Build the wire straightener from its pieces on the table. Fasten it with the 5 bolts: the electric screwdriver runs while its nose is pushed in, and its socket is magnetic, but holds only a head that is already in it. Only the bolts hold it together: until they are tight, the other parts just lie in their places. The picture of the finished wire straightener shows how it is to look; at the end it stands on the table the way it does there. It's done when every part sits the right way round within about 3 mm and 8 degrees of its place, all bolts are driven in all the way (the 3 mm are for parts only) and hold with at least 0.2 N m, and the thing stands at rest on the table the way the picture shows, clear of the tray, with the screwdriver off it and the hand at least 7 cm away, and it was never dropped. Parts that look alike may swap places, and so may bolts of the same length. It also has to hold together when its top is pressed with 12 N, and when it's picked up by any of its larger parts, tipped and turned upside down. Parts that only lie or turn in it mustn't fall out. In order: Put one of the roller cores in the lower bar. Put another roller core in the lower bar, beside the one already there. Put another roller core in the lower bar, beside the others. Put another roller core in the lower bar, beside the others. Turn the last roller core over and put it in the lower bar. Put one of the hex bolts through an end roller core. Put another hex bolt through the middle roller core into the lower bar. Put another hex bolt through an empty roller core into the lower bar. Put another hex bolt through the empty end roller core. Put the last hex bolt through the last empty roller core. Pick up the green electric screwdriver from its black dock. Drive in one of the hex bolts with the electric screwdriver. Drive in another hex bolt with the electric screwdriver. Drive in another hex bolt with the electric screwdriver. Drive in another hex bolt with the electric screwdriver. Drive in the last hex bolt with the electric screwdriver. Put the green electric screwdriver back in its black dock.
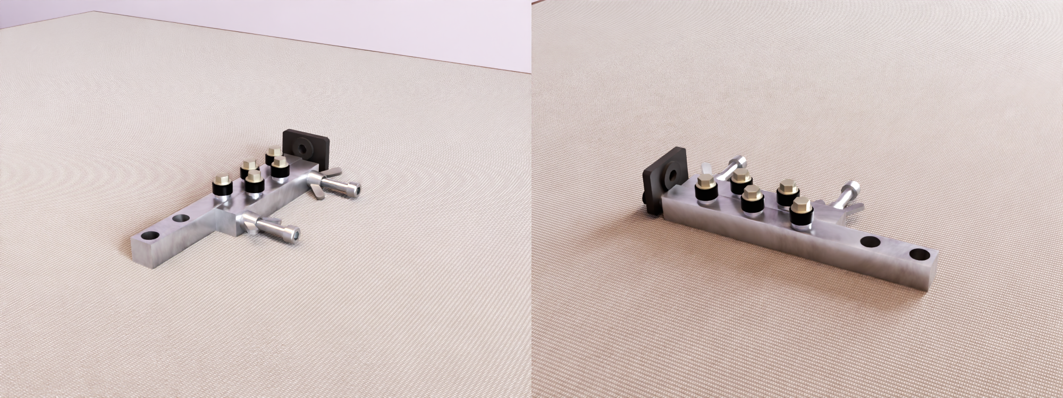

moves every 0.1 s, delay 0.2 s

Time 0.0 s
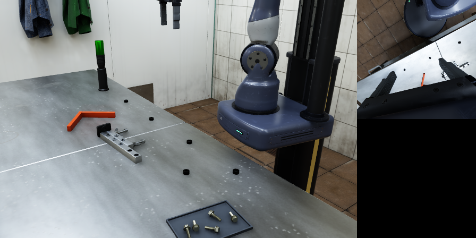C522 R491534549500600500538500408110e569464520

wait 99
R500500500500500500460
R498505497500499500460
R495511493499497500460
R492521487498492501460
R489531482497488502460
R487537479496485502460
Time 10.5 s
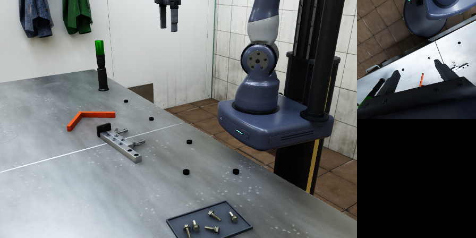C522 R489538547500600499541499409084e568464520

R486541478495482502460
R487543478495480503465
R488544479495480504500
R489545481496480504500
R489545482496481504500
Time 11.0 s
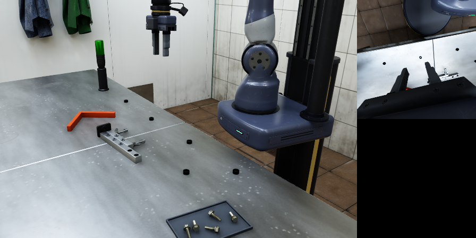C522 R482559536498600491568495427039e559464523

R490546484497482504500
R491547486498483504500
R493547489499484504500
R495548491499486503500
R496543493500489502500
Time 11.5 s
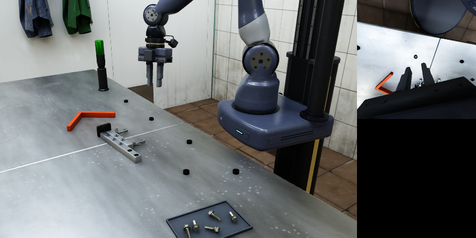C522 R477584527496599484589497454027e541467525

R498535496500492502500
R499525498500495502500
R500516500
R501508500500499500500
R501503500
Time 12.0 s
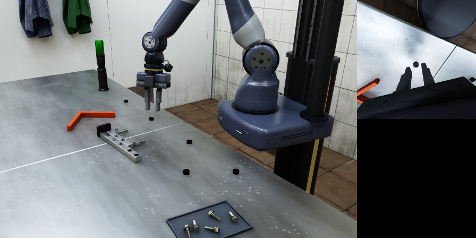C522 R475604524495598483595499469027e524474527

R500500500
hold
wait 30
R500501500501500500500
R499504498504500499500
R497506496507500497500
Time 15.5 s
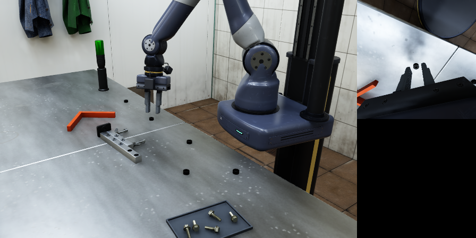C522 R475605524495598483595499470027e522475528

R497507496509500497500
R498506497508500498500
R499506499507500498500
R499505499505500499500
R500504500503500500500
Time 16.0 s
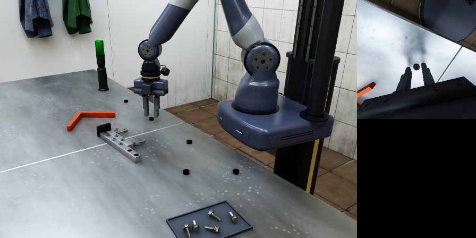C522 R474608523499600495595499470027e518477523

R501503500
R501503500
R500502500
hold
hold
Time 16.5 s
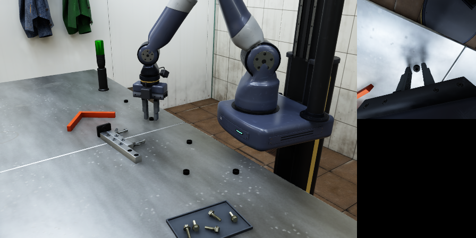C522 R474610522500600500595500470027e516478522

R501500501500500500473
hold
hold
hold
hold
hold
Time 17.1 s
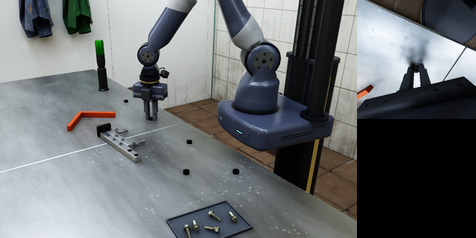C522 R474611523500600500595500470016e515478522

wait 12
R500499500
R500493499
R499485498500499500500
R493479490500497500500
R484475479500494500500
R478478468500492500500
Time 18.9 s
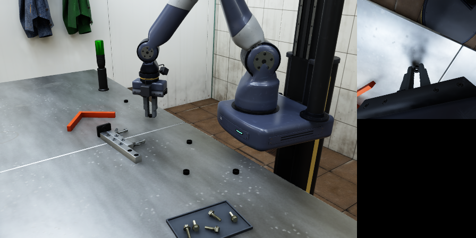C522 R473607522500600500596500471015e518477522

R475484463500490500500
R472489459499489500500
R471493459499489500500
R471496460499490500500
R471498460500490500500
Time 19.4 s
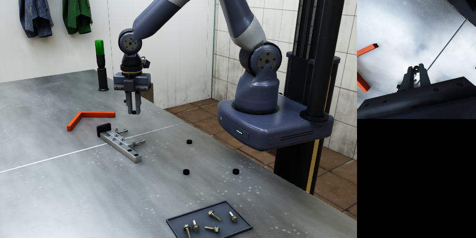C522 R460597503500600500599500488015e518477514

R474502464500492500500
R479505471499494500500
R486506480499496501500
R492507488
R497505494500499500500
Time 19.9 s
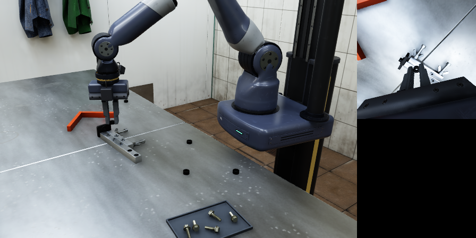C522 R446598484501600500600499503015e509485504

R500502499
hold
hold
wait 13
R500501500
R498504499
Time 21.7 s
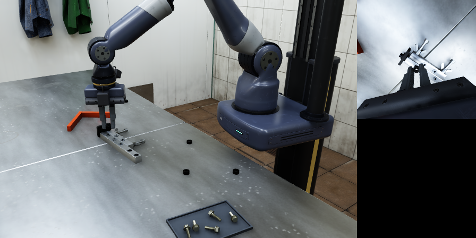C522 R445600482501600500600499504015e507488502

R498508499
R499508499
R499506499
R500504500
R501504500
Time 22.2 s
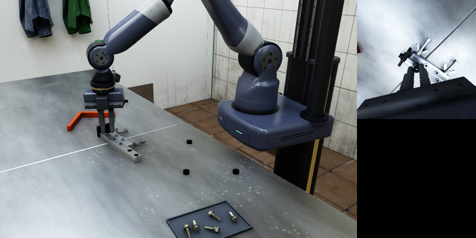C522 R444603481501600500600499504015e505489501

R501503500
hold
R500500501
R500500501500500501514
R501500501500500501507
hold
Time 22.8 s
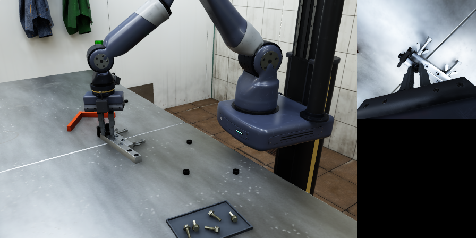C522 R444605481501600500600499504015e504490501

hold
hold
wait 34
R500494500
R501487500499500500505
R510481500
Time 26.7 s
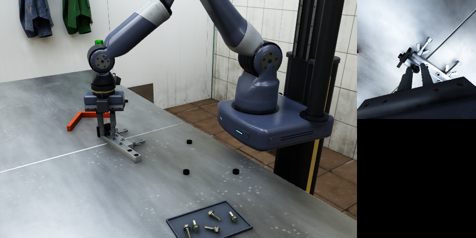C522 R444605481500600500600500504022e504490501

R524477500497501500500
R536479499496501500500
R543485499495502500500
R547491499495503500500
R549493500495503499500
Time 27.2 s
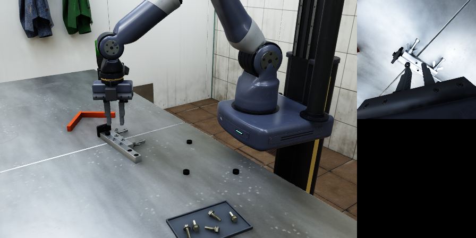C522 R453596480500600497600500504027e514482503

R549497499495503499500
R549500499495504500500
R550503499496505500500
R549505499496505499500
R547508499497505499500
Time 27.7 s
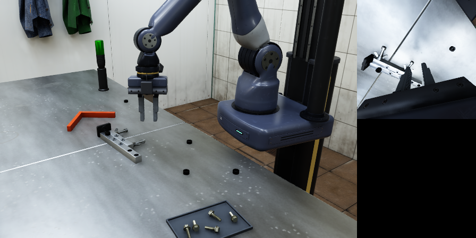C522 R479593479499599487600501497027e531471507

R544512500498504500500
R539515500499503500500
R529517500499503500500
R518516500
R508514501
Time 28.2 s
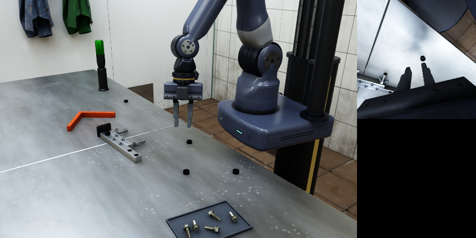C522 R503599479498599483599501489027e541468508

R503509501
R500503500500501500500
R500500500
hold
hold
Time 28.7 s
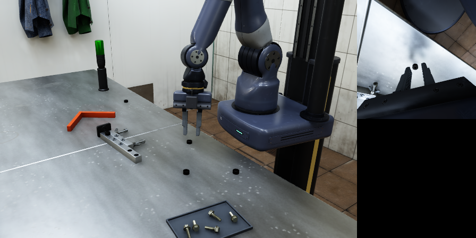C522 R508605479497598483599500487027e538469505

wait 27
R500500500501500499500
R499503498503499498500
R497507496506499497500
R497508497508500497500
R497506498509500499500
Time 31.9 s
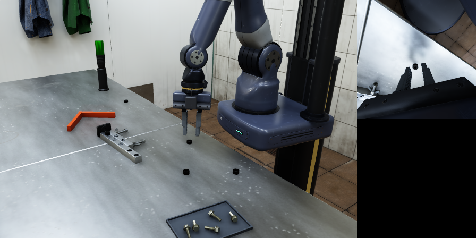C522 R508605479498599485599500487027e537470504

R498505499507500500500
R499505499505500500500
R499505500503500500500
R500504500502500500500
R500503500
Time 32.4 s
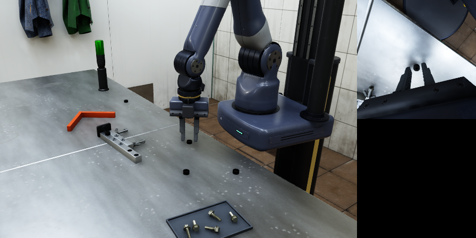C522 R506609477501600498599499487027e533473498

R500502501
R500501501
hold
hold
R500499500500500500473
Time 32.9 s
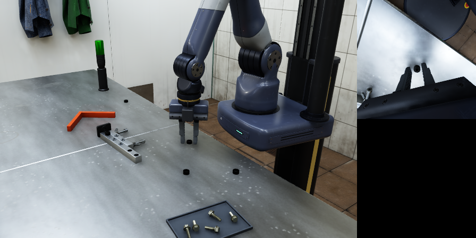C522 R506611477501600500599499487027e531474496

hold
hold
R500500501
hold
hold
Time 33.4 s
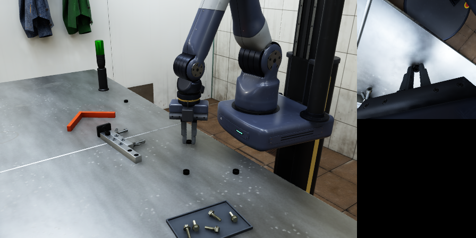C522 R506611477501600500599499487015e531474496

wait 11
R499494501500501500500
R498486501500504500500
R488478501500510500500
R474473502500519501500
R464475503500526500500
R459481503500530500500
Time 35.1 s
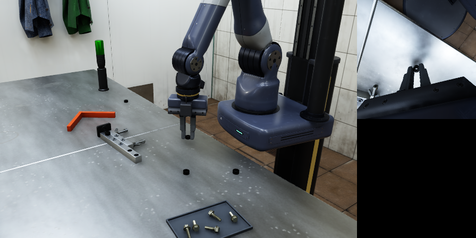C522 R504605477501600500598499480015e535472500

R456487502501533500500
R456492502501534500500
R456495503500535501500
R456496504500535501500
R457498504500533501500
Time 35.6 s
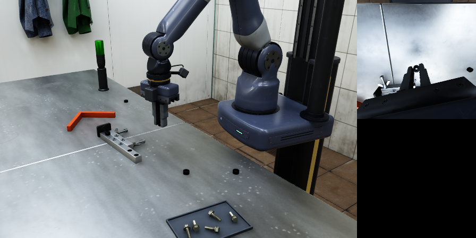C522 R482596478501600500572499431015e530473503

R457501503500532501500
R459504503500528500500
R464506503500521500500
R473508502500515501500
R485508501500509501500
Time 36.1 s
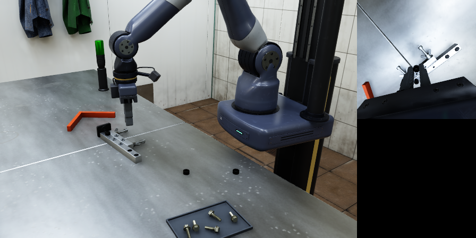C522 R459596480501600500520500402015e516480502

R493506501500504501500
hold
hold
hold
hold
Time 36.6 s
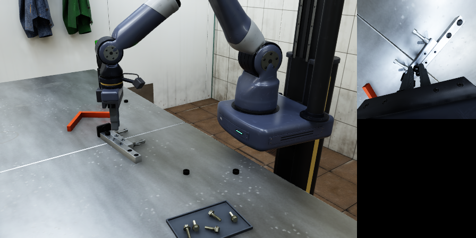C522 R450600480500600500504500400015e510485501

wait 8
R500501500
R500506500
R501509500
R501509500
R500507500
R500505500
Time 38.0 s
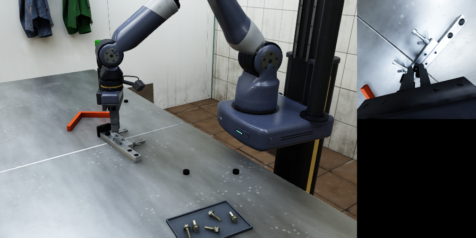C522 R450602480500600500504500400015e509486501

R501503501
R501502501
R501501501
hold
R500500500500500500515
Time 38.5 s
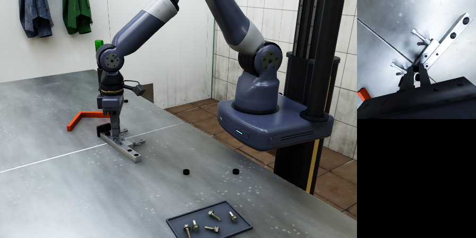C522 R450605480500600500504500400015e508487500

R500500500500500500506
hold
R501499501
hold
hold
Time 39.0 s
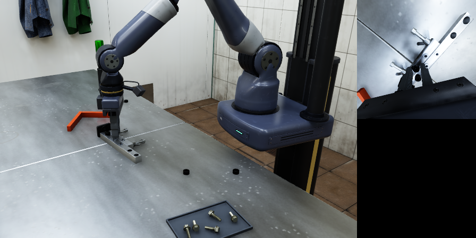C522 R450605480500600500504500400021e507487500

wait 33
R501495501
R501487500500499500505
R508480495499495500500
R518476487499489500500
R527478480498483501500
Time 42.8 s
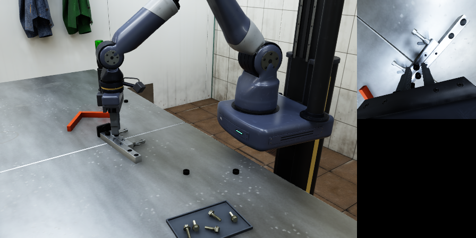C522 R451602480500600500506500400026e509486501

R533484474497479502500
R535490472497476502500
R536492472497474502500
R535495473497473502500
R535498472497472502500
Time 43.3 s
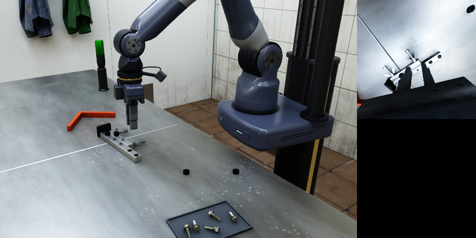C522 R466593467498600496541497409026e522478499

R534500473497472502500
R534501473497472502500
R534503473497473503500
R535506472497473503500
R533509474497476503500
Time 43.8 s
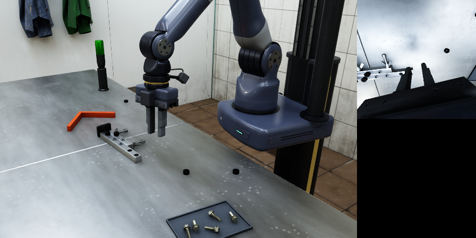C522 R485593452497599489581496442026e532474496

R532513474498478502500
R528516478498482502500
R521518484498487502500
R514517490498491501500
R506514495499494500500
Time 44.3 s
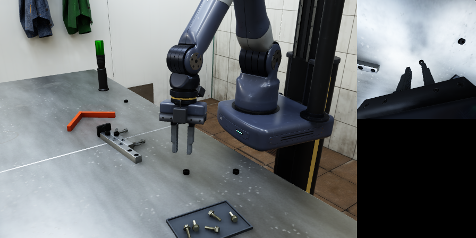C522 R502600438497599484598499479026e537475488

R502509499
hold
hold
hold
hold
hold
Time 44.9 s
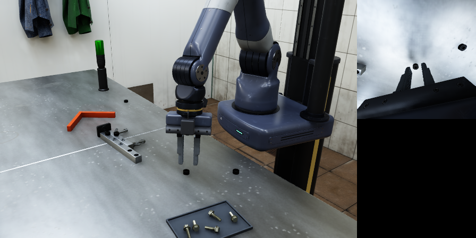C522 R504605436498599483599500486026e535477484

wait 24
R500500500501500500500
R499504498504499499500
R498507496507499498500
R497508497509500499500
R498507498509500500500
R499506499507500500500
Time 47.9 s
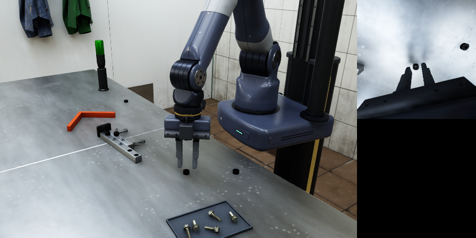C522 R503607435500600491599499487026e534479481

R499505500504500500500
R500503500
R501503501
R500502501500500500500
R500501501
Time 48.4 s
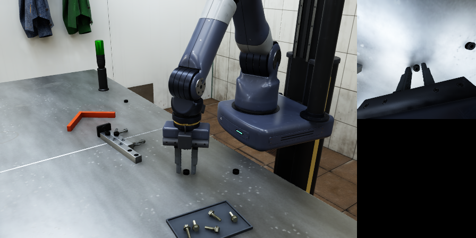C522 R503610434500600500599500487026e532483475

hold
R501500501500500500473
hold
R500499501
hold
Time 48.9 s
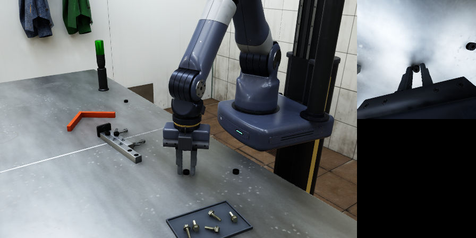C522 R503611434500600500599500487017e532484475

hold
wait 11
R500493501
R499485502500501500500
R491477508500502500500
R481472515500504500500
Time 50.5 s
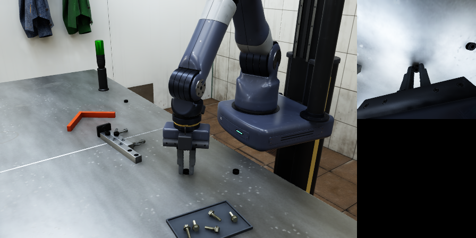C522 R503610434500600500599500487015e532483475

R472474522500505500500
R466480527500506500500
R462486529500507500500
R461489529500508500500
R462492528501508500500
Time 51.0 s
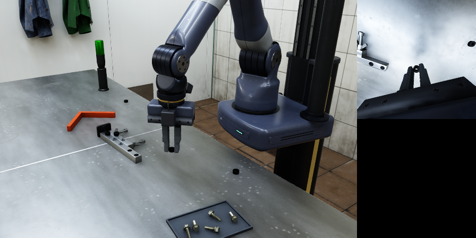C522 R492597443500600500598500480015e532478486

R462494529501508500500
R461497529500508500500
R460499529500508501500
R461502529500508501500
R463504528500507500500
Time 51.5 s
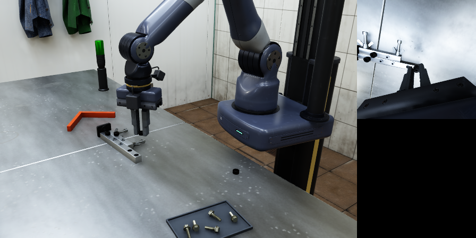C522 R470594458501600500594499465015e523479493

R469507525500505500500
R475510520501504501500
R484511513
R492509507500501500500
R498505503
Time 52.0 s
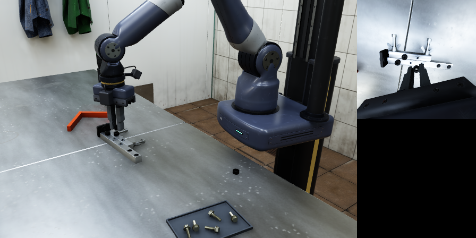C522 R452597472501600500589499455015e512485498

R500502501
hold
hold
hold
hold
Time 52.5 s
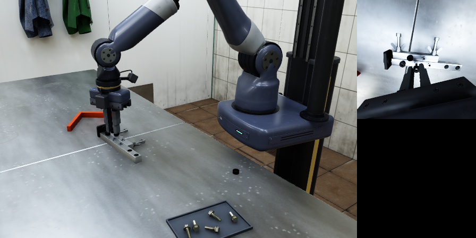C522 R450600473501600500589499454015e509486498

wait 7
R501502501
R501507502
R501509502
R501508501
R501506501
R501504500
R500503500
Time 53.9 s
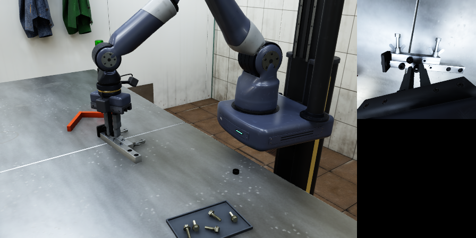C522 R450603474501600500589499454015e508488498

hold
R501500501
R501500501500500501514
R501500501500500501506
R501499500500500500500
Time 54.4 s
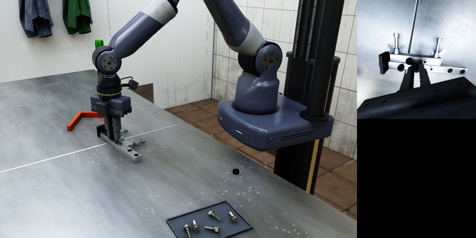C522 R450605474501600500589499454015e507489497

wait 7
R500499501
hold
hold
hold
hold
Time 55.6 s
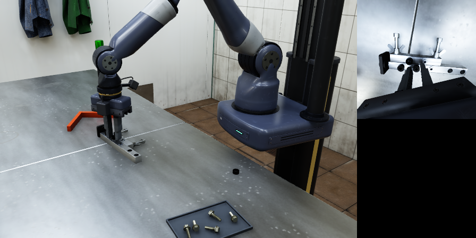C522 R450605474500600500589500454021e507489497

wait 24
R501496501
R501488500
R506479498499498501505
R519474492499496501500
R533474487498493500500
R542479484498491500500
R546485482497490501500
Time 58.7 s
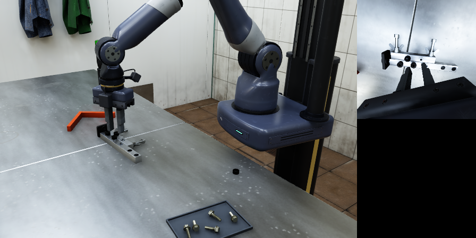C522 R454597472499600499590500456026e513484498

R548490480497489500500
R549493480497488500500
R549495480496488500500
R550497480496487500500
R549500480496487500500
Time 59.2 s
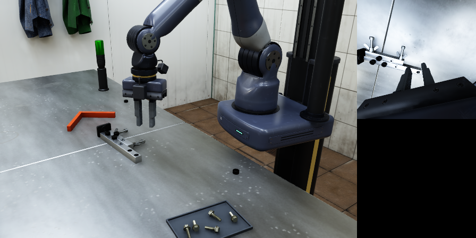C522 R478590462499600494597500475026e531473499

R549502479496487500500
R548504479497488500500
R548505480497488500500
R548507480497489499500
R547510480497490499500
